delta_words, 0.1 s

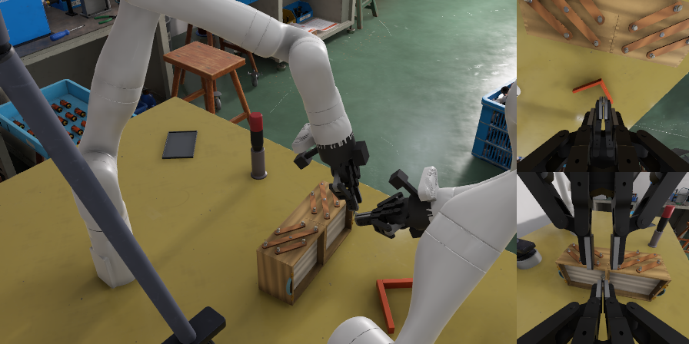R 197 760 849, -82 45 35, 39 0 92, 1. L 165 709 862, 30 95 -13, 38 1 92, 20. Camera 945, -2 60 80, 100 4 0

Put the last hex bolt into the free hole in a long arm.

R right 0 tipaway 0 close 1 L right 2 down 4 tipaway 0
